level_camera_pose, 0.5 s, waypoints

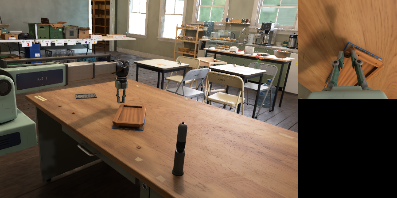R -150 511 1519, 0 100 0, 88 0 47, 21. Base. Camera 578, 2 31 95, 100 -6 0
R463628630500600500588500547021 B500500500

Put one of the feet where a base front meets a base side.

R465630629500600500588500547016 B500499500
